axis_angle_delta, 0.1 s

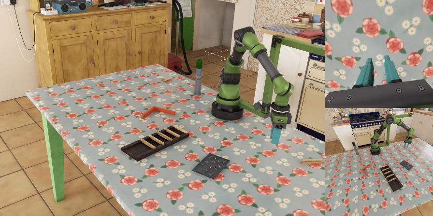R 170 425 110, 0 0 -100, -71 -71 0, 27. Camera 1245 1129 814, -53 -73 -43, -82 58 2

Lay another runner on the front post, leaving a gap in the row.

position: -3.7 3.9 -0.8; rotation: 0.01 0.00 1.00 4.0
